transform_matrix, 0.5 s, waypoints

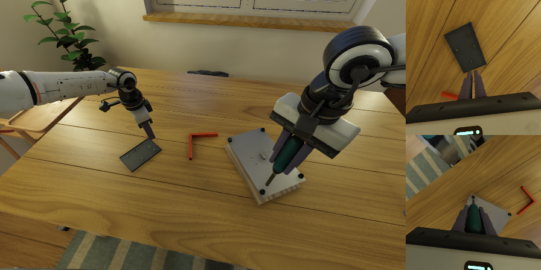R 369 -185 993, 0 0 -100, 76 64 0, 31. L 583 231 831, 5 -7 -100, 82 57 0, 7. Base. Camera 148 3 1351, 65 2 -76, 4 -100 0
right matrix: -0.645 0.764 -0.003 0.369 0.764 0.645 0.000 -0.185 0.002 -0.002 -1.000 0.993; gripper: 0.031
left matrix: -0.568 0.821 0.048 0.583 0.818 0.570 -0.071 0.231 -0.086 -0.001 -0.996 0.831; gripper: 0.007
base: 0.000 0.000 0.000

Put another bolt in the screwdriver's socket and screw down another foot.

right matrix: -0.645 0.764 -0.002 0.369 0.764 0.645 0.000 -0.184 0.002 -0.002 -1.000 0.994; gripper: 0.000
left matrix: -0.692 0.720 0.059 0.586 0.717 0.694 -0.063 0.234 -0.086 -0.001 -0.996 0.806; gripper: 0.009
